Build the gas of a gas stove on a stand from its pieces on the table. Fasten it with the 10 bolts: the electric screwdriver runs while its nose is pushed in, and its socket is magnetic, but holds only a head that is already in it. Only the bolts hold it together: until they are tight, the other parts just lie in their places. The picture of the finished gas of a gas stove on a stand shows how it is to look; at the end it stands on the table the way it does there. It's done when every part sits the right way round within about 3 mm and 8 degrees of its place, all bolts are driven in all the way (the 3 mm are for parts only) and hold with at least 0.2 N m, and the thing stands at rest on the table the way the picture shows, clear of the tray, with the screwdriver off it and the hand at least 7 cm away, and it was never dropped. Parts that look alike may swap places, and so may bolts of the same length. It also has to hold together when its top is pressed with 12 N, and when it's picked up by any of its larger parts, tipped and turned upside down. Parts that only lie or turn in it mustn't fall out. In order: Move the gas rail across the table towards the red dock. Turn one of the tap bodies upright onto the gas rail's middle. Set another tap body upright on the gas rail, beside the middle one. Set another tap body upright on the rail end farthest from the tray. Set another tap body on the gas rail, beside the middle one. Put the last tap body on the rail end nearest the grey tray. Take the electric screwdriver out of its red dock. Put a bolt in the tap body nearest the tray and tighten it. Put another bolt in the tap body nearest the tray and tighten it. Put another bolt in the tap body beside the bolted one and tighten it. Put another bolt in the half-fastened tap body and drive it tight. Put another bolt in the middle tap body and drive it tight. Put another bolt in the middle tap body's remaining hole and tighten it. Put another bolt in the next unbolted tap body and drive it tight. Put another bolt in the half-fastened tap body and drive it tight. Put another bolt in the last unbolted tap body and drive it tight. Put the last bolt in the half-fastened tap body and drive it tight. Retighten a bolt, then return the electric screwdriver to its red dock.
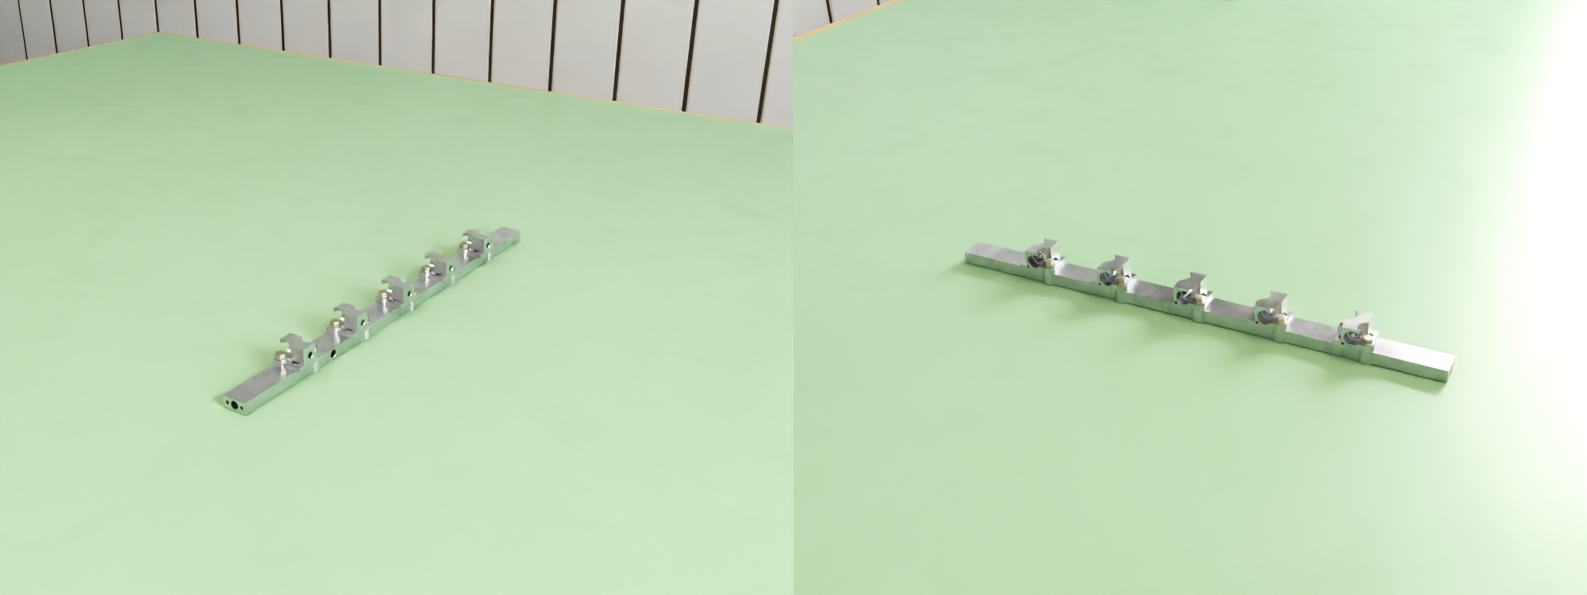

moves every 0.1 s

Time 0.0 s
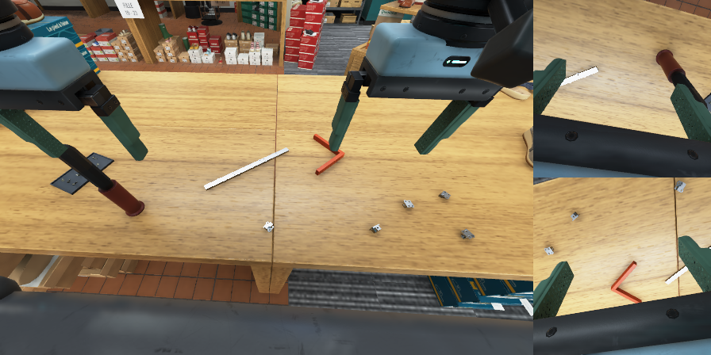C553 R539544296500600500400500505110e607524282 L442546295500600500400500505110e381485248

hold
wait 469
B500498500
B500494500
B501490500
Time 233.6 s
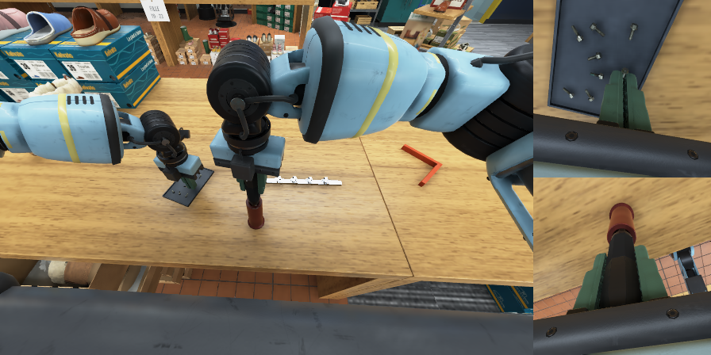C553 R494579303500600499597500478028e570528295 L442618331502600500595498470002e388532286

R500468499 L505471500504512485500
R499461499 L509471501505516480500
R499454500 L514477502507517478500
R500450503 L521484503509517478500
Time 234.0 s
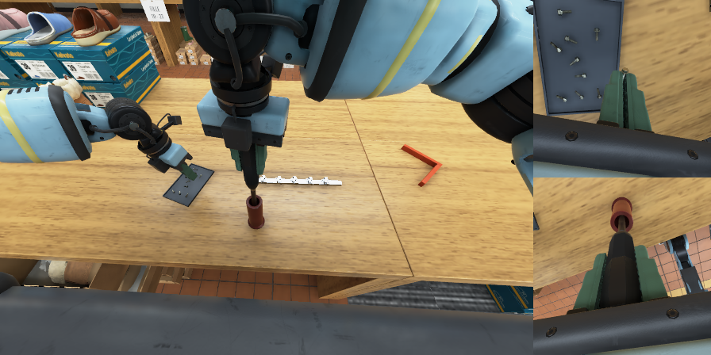C553 R494563303500600500597500478028e570520294 L446607332528596505584478450002e378533278

R500452507 L527489504510517478500
R501464519e494473491 L532494505512516478500
R502483536 L534497506514515478500e498520498
R502498548 L536498506515514478500
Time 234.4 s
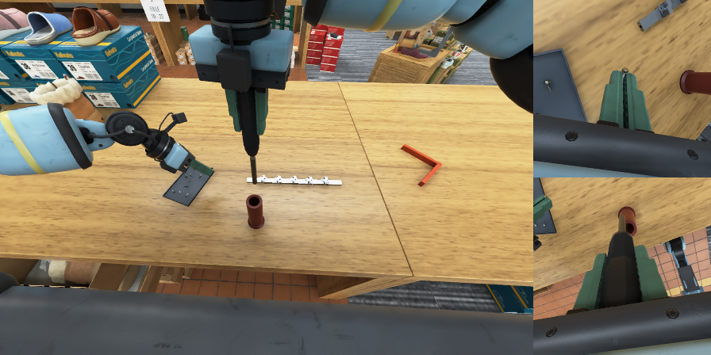C553 R494548315500600499598500478028e567510291 L461604334562577511555466424002e375541275

R503504553 L538498506516513479500
R504506552 L538499506517512479500
R504507549 L536497506518511479500
R503511538 L536497505519510479500
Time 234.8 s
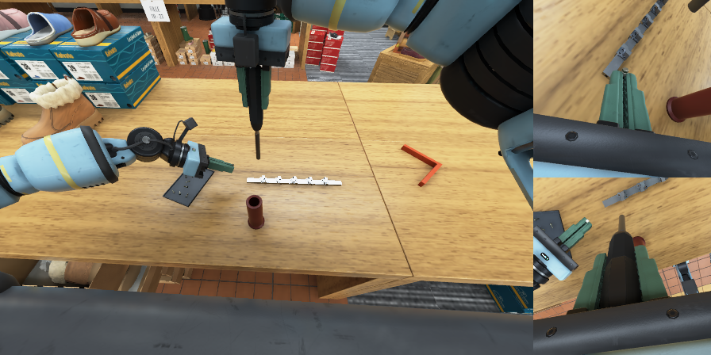C553 R496551336500600499597500478028e558513292 L478603337585551514531474408002e377555276

R502514522 L537497504520509479500
R501511509 L535497504520507480500
L532496504519504481500
R500501500 L527496504515502485500
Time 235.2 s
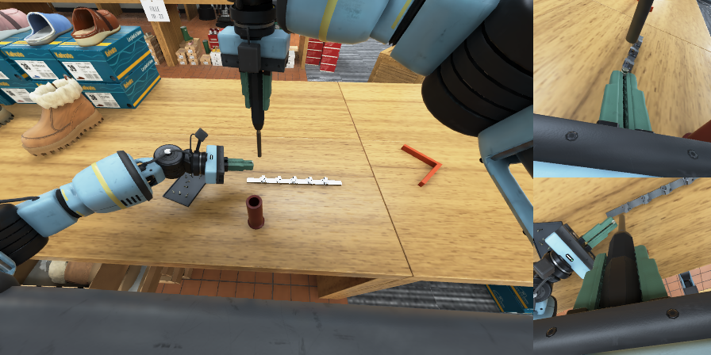C553 R496555340500600500598500478028e555516293 L492602339597521515517495402002e386576275

L520498503509501491500
L512498501505501496500
L505499500
L501500500500500500500
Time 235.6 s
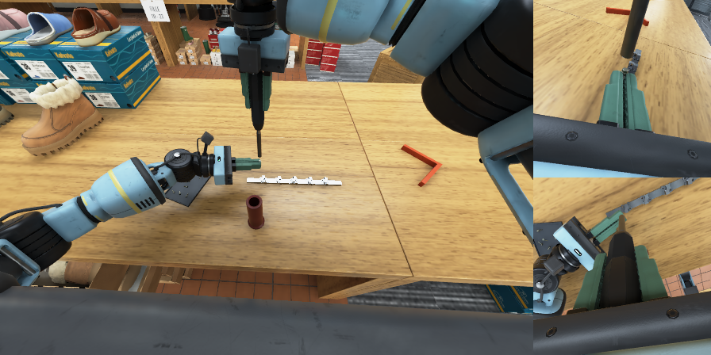C553 R496555340500600500597500478028e555516293 L497601339598514516516500401002e391583274

hold
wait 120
R500500499
R501504498
R501507497
